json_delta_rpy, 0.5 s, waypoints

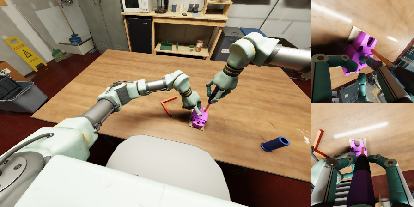R 512 -197 169, 1 2 -100, -70 -72 -2, 31, tips 0 -24 147, 20 11 146, -21 12 146. L 494 -149 66, 0 -60 -80, 77 -51 39, 9, tips 0 0 147, 17 -9 108, -16 -9 108. Base. Camera 100 15 559, 61 14 -78, 22 -98 0

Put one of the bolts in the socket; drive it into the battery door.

{"right": {"position": {"x": 0.2, "y": -0.1, "z": -0.5}, "rotation": {"roll": 0.1, "pitch": 0.0, "yaw": 0.0}, "grip": 0.21, "thumb": {"thumb_x": 0.0, "thumb_y": 0.1, "thumb_z": -0.3}, "index": {"index_x": -1.1, "index_y": -0.4, "index_z": -0.4}, "middle": {"middle_x": 1.2, "middle_y": -0.5, "middle_z": -0.4}}, "left": {"position": {"x": -0.5, "y": 1.0, "z": 8.3}, "thumb": {"thumb_x": 0.0, "thumb_y": -0.2, "thumb_z": 0.0}, "index": {"index_x": 0.0, "index_y": -0.3, "index_z": -0.3}, "middle": {"middle_x": -0.1, "middle_y": -0.1, "middle_z": -0.1}}, "base": {"forward": 0.0, "left": -0.1, "turn_left": 0.0}}
